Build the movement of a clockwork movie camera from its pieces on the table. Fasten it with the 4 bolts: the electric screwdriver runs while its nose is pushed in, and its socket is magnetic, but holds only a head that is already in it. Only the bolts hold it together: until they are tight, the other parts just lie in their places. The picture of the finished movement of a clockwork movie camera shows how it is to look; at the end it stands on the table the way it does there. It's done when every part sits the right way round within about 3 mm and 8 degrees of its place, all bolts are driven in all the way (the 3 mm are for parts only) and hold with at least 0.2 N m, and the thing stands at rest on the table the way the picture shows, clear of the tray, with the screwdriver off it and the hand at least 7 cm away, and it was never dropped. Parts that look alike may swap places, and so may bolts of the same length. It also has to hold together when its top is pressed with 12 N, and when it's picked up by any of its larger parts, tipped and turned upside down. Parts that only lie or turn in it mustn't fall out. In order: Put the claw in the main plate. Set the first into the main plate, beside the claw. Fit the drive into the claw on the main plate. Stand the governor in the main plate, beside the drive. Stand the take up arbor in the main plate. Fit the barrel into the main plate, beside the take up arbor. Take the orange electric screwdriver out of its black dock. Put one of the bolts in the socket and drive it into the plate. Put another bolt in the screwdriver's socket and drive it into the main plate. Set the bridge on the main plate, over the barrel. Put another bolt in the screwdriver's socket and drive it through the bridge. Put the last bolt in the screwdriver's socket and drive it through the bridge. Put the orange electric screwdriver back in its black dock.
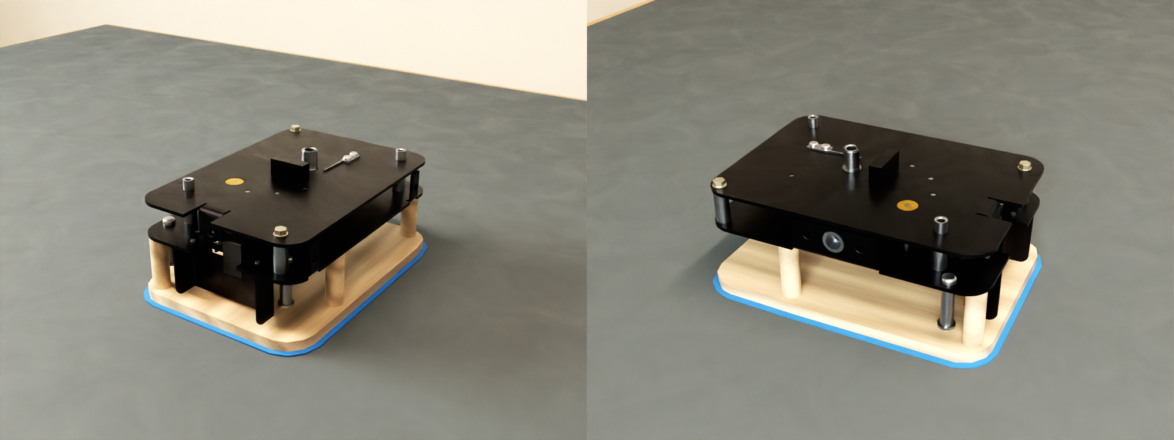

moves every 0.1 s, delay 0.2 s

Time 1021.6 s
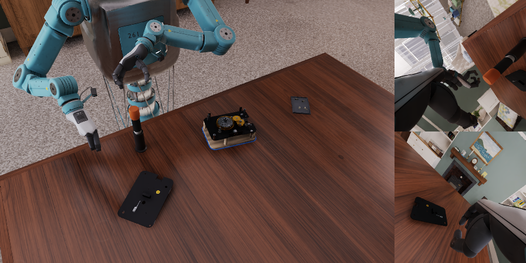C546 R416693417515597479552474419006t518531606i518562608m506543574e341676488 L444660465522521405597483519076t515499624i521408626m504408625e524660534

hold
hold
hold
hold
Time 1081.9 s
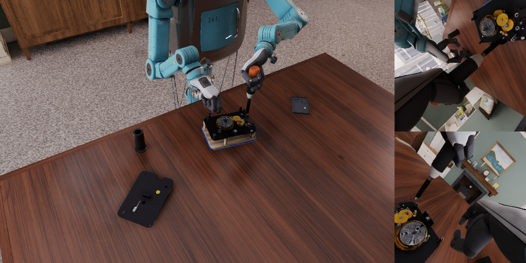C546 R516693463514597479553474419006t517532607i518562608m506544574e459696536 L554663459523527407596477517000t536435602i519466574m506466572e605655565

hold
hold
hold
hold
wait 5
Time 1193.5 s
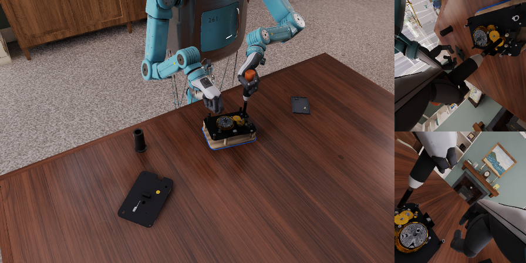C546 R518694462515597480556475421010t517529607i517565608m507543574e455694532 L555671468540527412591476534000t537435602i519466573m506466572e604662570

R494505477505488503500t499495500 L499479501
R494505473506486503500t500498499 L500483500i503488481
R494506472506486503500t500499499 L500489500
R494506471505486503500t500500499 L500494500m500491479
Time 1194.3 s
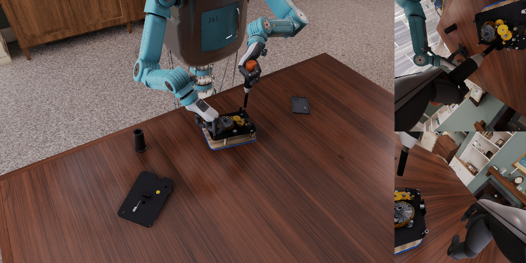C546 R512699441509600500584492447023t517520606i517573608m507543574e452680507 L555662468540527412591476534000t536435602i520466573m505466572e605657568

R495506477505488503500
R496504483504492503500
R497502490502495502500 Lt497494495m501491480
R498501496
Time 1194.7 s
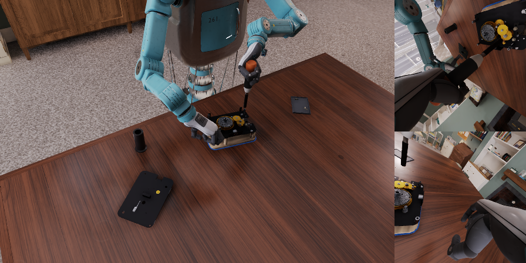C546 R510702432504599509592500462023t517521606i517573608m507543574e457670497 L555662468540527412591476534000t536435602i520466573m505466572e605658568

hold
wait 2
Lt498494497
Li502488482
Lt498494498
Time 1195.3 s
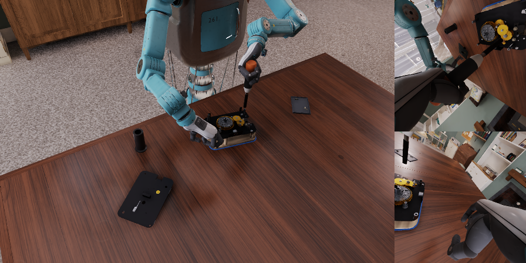C546 R509702431503599510593500463023t517521606i517573608m507543574e458669496 L555662468540527412591476534000t537435601i519466573m505466572e605658568

B500499500
B500491500
B500479500
B500466500
B500455500
B500447499
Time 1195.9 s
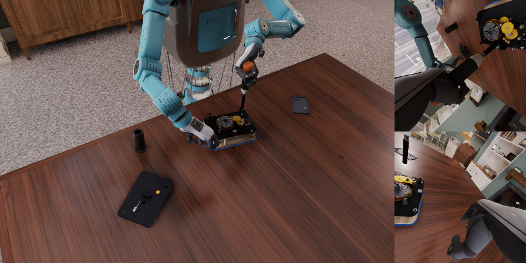C546 R503702426503600509593501463023t517521606i517573608m507543574e451669491 L548662464539527412591476534000t537435602i519466573m505466572e598658563

B500442499
B500440500
B500440500
Lt497493495 B500443500
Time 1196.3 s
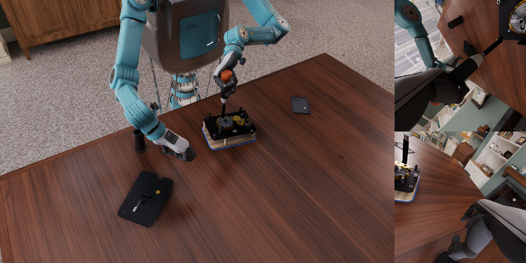C546 R481702412503599510593500463023t517521606i517573608m507543574e430669477 L526662449539527412591476534000t537435602i519466573m505466572e577657548

B500449500
B499458500
B499470500
B500482500
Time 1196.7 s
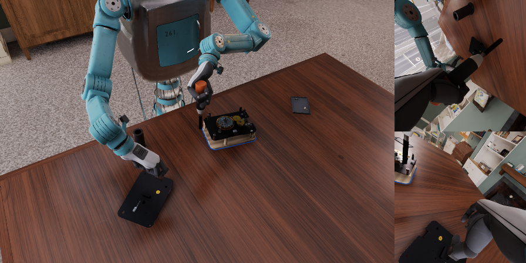C546 R461702398504599510593500463023t517521606i517573608m507543574e410669464 L507662436540527412591476534000t537435601i519466573m505466572e558658535

R502499501
hold
hold
hold
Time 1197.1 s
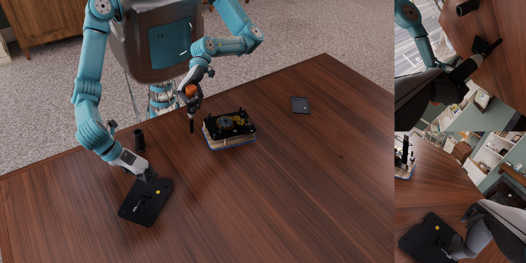C546 R458702396503599510593500463023t517521606i517573608m507543574e407669461 L503662433540527412591476534000t537435601i519466573m505466572e554658533

hold
Lt497494497
hold
hold
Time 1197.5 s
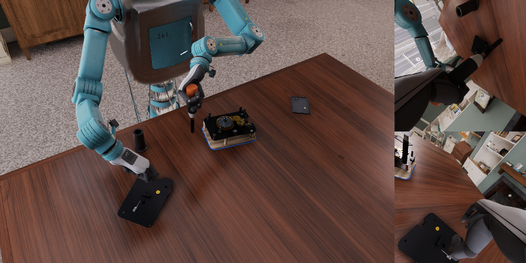C546 R458702396503599510593500463023t517521606i517573608m507543574e407669461 L503662433539527412591476534000t537435601i519466573m505466572e554658533

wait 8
Lt497493496
hold
hold
hold
R500501500
R500507500
R500514500
R500523500
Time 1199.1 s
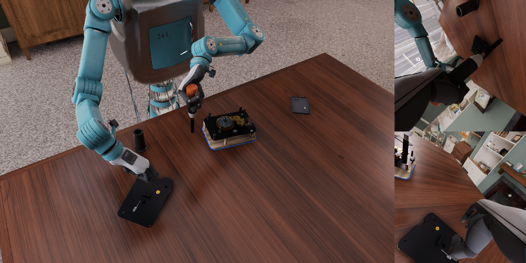C546 R458703396503599510593500463023t517521606i517573608m507543574e407669461 L503662433539527412591476534000t537435602i519466573m505466572e554658533

R501530500
R501534501
R500534501500500499500
R500531500
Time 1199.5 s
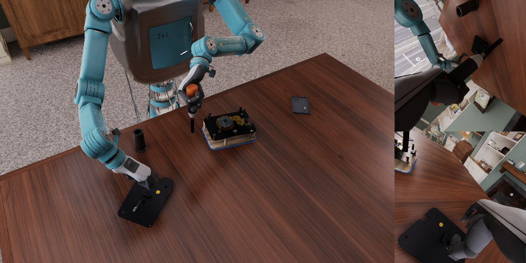C546 R458715396503599510593500463023t517521606i517573608m507543574e408672463 L503662433539527412591476534000t537435602i519466573m505466572e554658533

R501526500 Lt496493496
R501520500
R500515501
R500513501
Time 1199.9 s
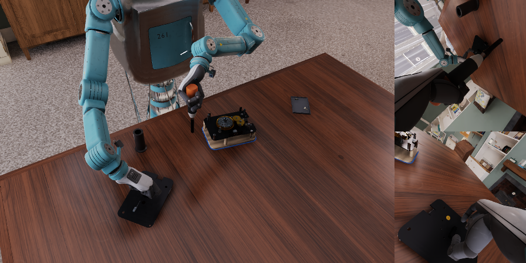C546 R458727396504599510593500464023t517521606i517573608m507543574e411673464 L503662433539527412591476534000t536435602i519466573m505466572e554658533

R500513501
R501509501
R500505501
hold
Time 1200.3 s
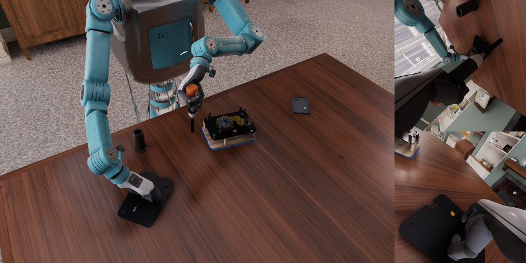C546 R459732397504599510593500464023t517521606i517573608m507543574e412673464 L503662433539527412591476534000t536435602i519466573m505466572e554658533

R500501500 Lm502491480
hold
Lt497492496i503488482
hold
hold
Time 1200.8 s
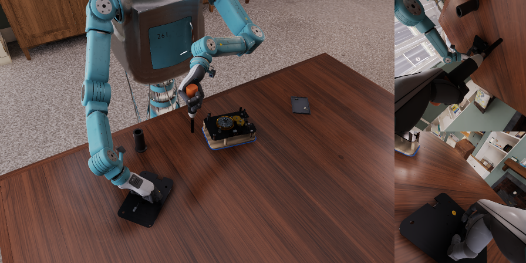C546 R459733397504599510593500464023t517521606i517573608m507543574e412674464 L503662433539527412591476534000t537435602i520466573m505466572e554658533

Lt497492495
Lm501491480
hold
Lt497492495
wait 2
Lm500491479
hold
Rt500504500i500495500
Rt501510500i501490500
Rt501512500i501488500
Ri501495500
Rt500499499i501498498
Rt500504497i502491495m500500498
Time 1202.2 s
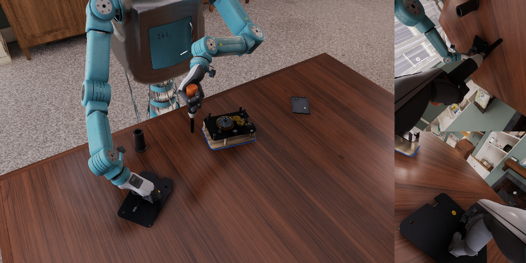C546 R458733397504599510593500464013t517527607i517566609m507543574e412674464 L503662433539527412591476534000t537435602i520466573m505466572e554658533

Rt501511494i503485491m500500497 Lt497492494m501491480
Rt501515493i503483491m500500497
Rm500500497
Rt501518492i503481490m500500497
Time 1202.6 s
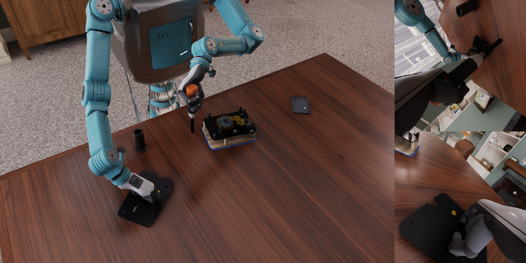C546 R459733397504599510593500464013t517527606i518565608m507543572e413674464 L503662433539527412591476534000t537435602i520466573m505466572e554658533

Rt502518492m500500497
Rm500500497 Lt498493496
Rm500500497
Ri500481489m500500497
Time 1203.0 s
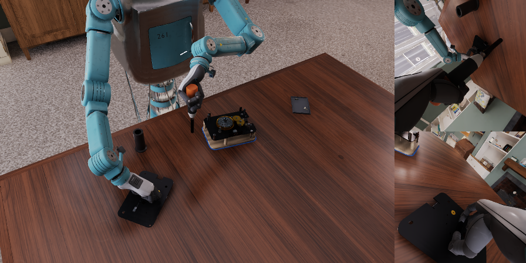C546 R458733396504599510593500463012t519527607i521565608m507543568e412673464 L503662433539527412591476534000t537434601i520466573m505466572e554658533

Rm500500497
Lt497493496
Rm500501498 Li502488482
R500498499
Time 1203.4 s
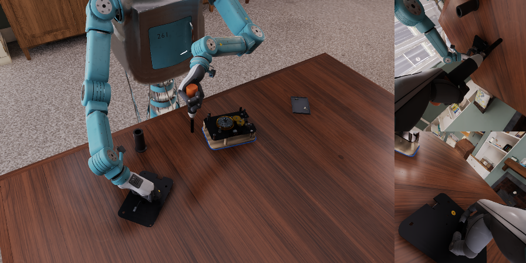C546 R459733397504599510593500464012t517527607i518565609m507543564e412674464 L503662434539527412591476534000t537434601i520466573m505466572e554658533

R500494499
R500489499m500501499
R500483500 Lt497494497
R500479500
R500477500
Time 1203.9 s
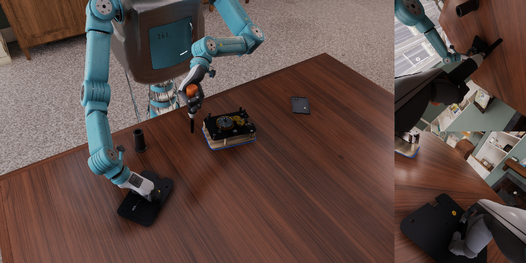C546 R459730397504599510593500464013t518527607i518565609m507545563e411674464 L503662433539527412591476534000t537434601i519466573m505466572e554658533

R500480500
R500486500
R500491500
hold
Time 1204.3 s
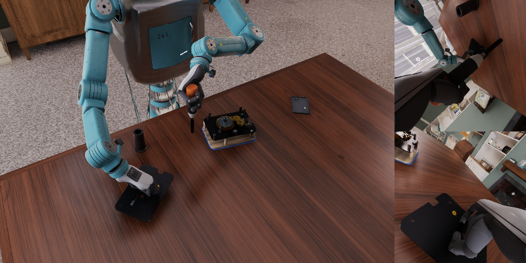C546 R458722397504599510593500463013t518527607i518565609m507545563e409673464 L503662433539527412591476534000t537435602i519466573m505466572e554657533

hold
Lt496493496
hold
hold
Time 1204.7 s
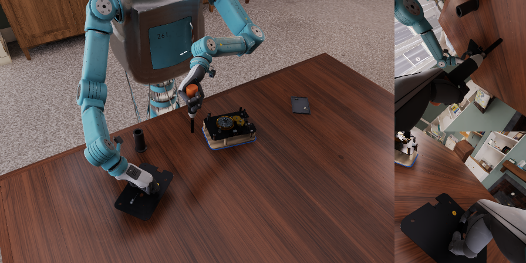C546 R459721397504599510593500463013t518527607i518565609m507545563e409673464 L503662433539527412591476534000t537434601i519466573m505466572e554658533

hold
hold
hold
hold
hold
hold
hold
hold
hold
hold
hold
hold
hold
hold
hold
hold
Lt497493496
hold
hold
hold
hold
hold
hold
hold
hold
hold
hold
hold
Lt498494495
hold
hold
hold
hold
Lt497494497
hold
hold
Lt497494497
hold
hold
Lt497494497
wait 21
Lt497493496
hold
hold
hold
R501497501 L501499501
R506496503499502500500 L505497504
R512495507499504500500 L510494508
R521492511499507501500 L518491513
R527490513499510501500 L525488518
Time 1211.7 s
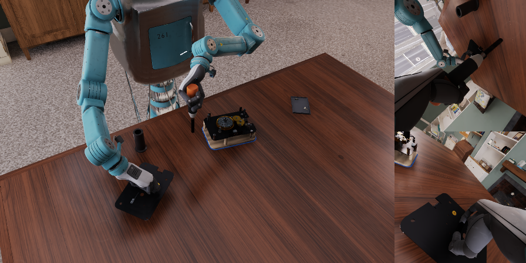C546 R460721397504599509592499462013t518527607i518565609m507545563e409675466 L505662434539527412591476533000t537435602i519466573m505466572e556657534

R530489514500512501500 L532486522
R530489515500512501500 L536484525
R531489516499512501500 L536484526
R531489517499512501500 L536483525
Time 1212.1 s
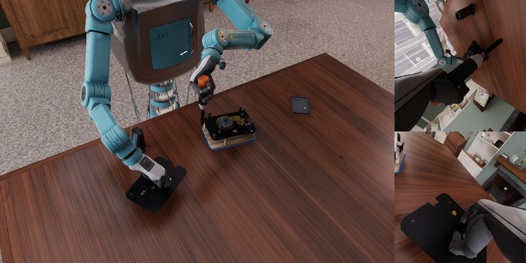C546 R472717403504600508585501448013t518527607i518565609m507545563e412679470 L516657442539527412591476533000t537435602i519466573m505466572e568654543

R531489517499512501500 L536483525
R531488516499511501500 L535484524
R531488515499511500500 L531486521
R530488516499512501500 L526487517
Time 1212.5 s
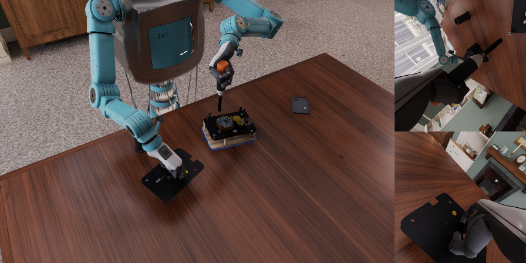C546 R485713410504600506574501433013t518527607i518565609m507545563e420683474 L532650453539527412591476533000t537435602i519466573m505466572e580649557

R530488517499512501500 L518490512
R531487517499512501500e519496500 L511493507
R532488516499512501500e516491493 L505496503
R531490515499512501500e517489491
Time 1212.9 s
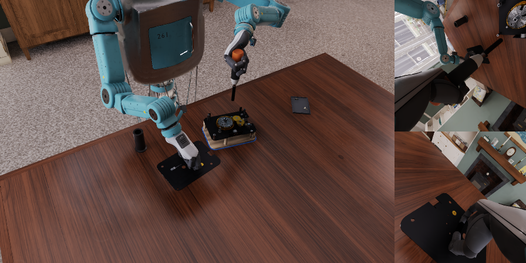C546 R499708417504600503561501421013t518527607i518565609m507545563e430683476 L542645460539527412591476533000t537435602i519466573m505466572e584644565

R531490516500511501500e519487491
R531490516500511501500e521485492
R529490516499511501500e522484493
R526491514499511501500e523486497
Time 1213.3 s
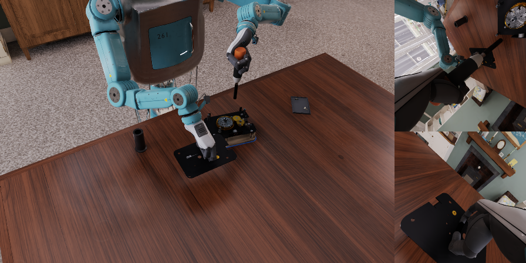C546 R513704423502600502547501411013t518527607i518565609m507545563e438677473 L543645460539527412591476534000t537435602i519466573m505466572e584644565

R520492510499508500500
R513494507500505500500
R506497503
hold
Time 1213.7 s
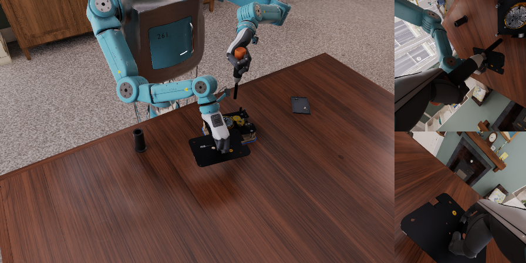C546 R523702429501600500534499406013t518527607i518565609m507545563e447673473 L543645460540527412591476534000t537435602i519466573m505466572e584644565

hold
hold
hold
hold
hold
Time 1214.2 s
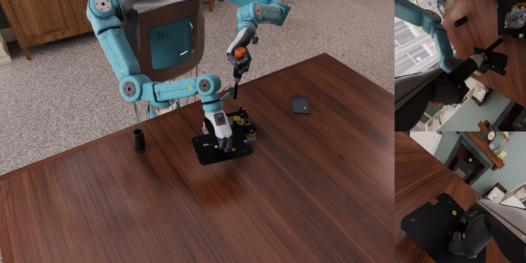C546 R524702429501600500533500405013t518527607i518565609m507545563e447673473 L543645460539527412591476534000t537435602i519466573m505466572e584644565

B495506500
B486516501
B476526501
B469534501
Li503488482 B464540501
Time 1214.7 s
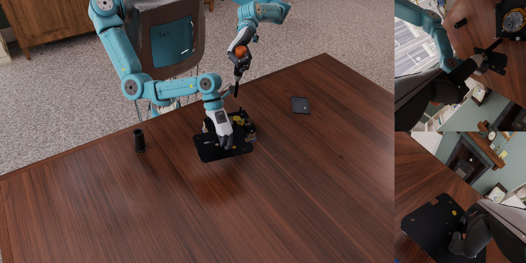C546 R526702437502600501533500406013t518527607i518565609m507545563e449673481 L545645468540527412591476534000t537435602i519466573m505466572e586644573

B462542502
B462541502
B466538501
R499498500t500518491 B472532501
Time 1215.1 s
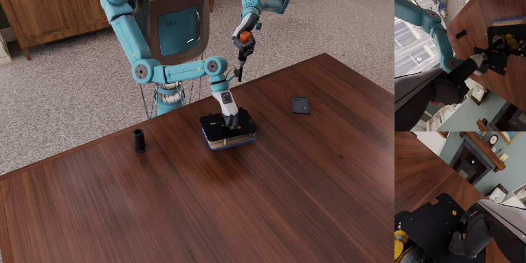C546 R533701462501600500533500406013t518527607i518565609m507545563e456673505 L551645494540527413591476534000t537435602i520466573m505466572e592644598

B479523501
B488512500
hold
hold
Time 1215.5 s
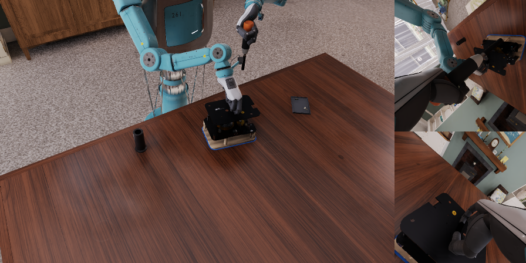C546 R536701477501600500534500406013t518527607i518565609m507545563e459673520 L555645509540527412591476534000t537435602i520466573m505466572e596644613

hold
hold
hold
hold
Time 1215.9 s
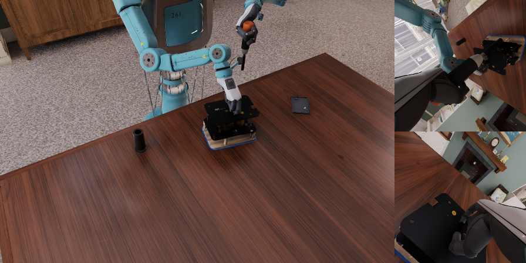C546 R536701476501600500533500406013t517527607i518565609m507545563e459673519 L555645507540527413591476534000t537435602i520466573m505466572e595644612

hold
hold
hold
hold
hold
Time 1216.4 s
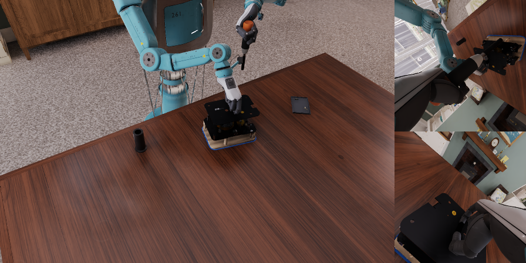C546 R536701476501600500533500406013t517527607i518565609m507545563e459673519 L555645507540527413591476534000t537435602i519466573m505466572e596644613

Rt501518491
hold
Li502488482
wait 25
Rt502518491
hold
hold
Rt501518491
Li503488482
hold
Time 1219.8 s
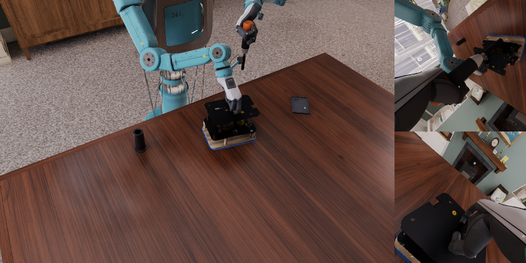C546 R536701476501600500533500406013t518527607i518565609m507545563e459673519 L555645507540527413591476534000t537435602i519466573m505466572e596644613

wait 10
Li502488482
hold
hold
hold
hold
hold
hold
hold
hold
R499501500500501500500
R499505500500502500500
R499509500501502499500 Lm500491480
R500510500
R500510500
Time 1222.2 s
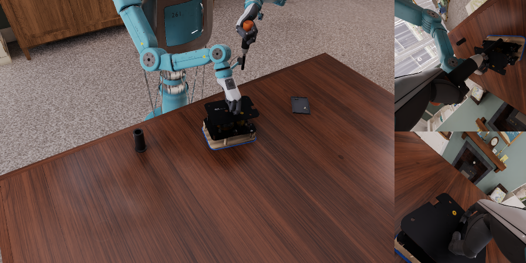C546 R536703476502600501532500405013t518527607i518565609m507545563e459674520 L555645507540527413591476534000t537435602i519466573m505466572e596644613

R500510501
R499509501 Lm501491480
R500507500
R500503499
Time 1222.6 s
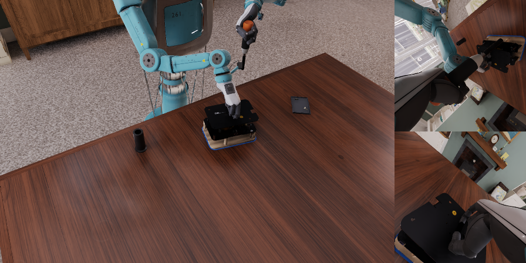C546 R536709476502600501531501405013t518527607i518565609m507545563e458675521 L555645507540527413591476534000t537435602i519466573m505466572e596644613

R500500500t500518491 Li503488482
hold
hold
hold
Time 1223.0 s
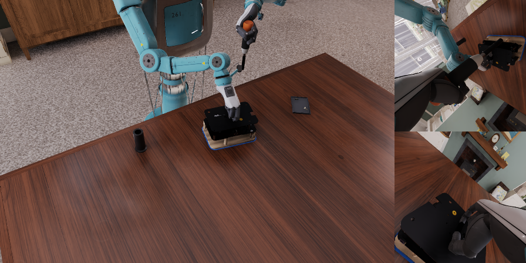C546 R536711476502600501531501405013t518527607i518565609m507545563e458676521 L555645507540527413591476534000t537435602i519466573m505466572e596644613

Re505505510
hold
hold
hold
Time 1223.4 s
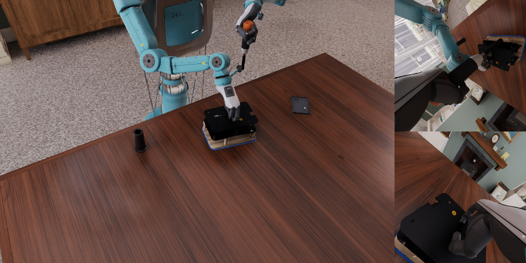C546 R536711476502600502531501405013t517527607i518565609m507545563e459677524 L555645507540527413591476534000t537435602i519466573m505466572e596644613

hold
R500498501
Lm501491480
hold
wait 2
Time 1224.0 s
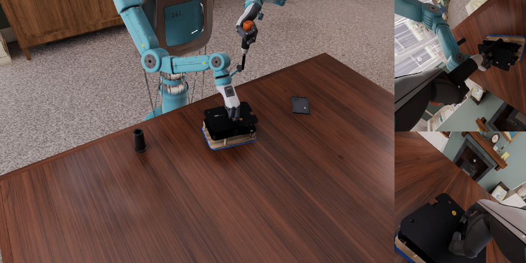C546 R536711476502600501531500405013t518527607i518565609m507545563e459677524 L555645507540527413591476534000t537434601i519466573m505466572e596644613

hold
hold
hold
hold
hold
Lt497492496
hold
Li502488482
Rt501518491
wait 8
Lt497493495
hold
hold
Lt497493495
hold
hold
hold
Li503488482
hold
hold
R500499500499500501500 Lt497494497
R500500500
R500501501
R500501501
hold
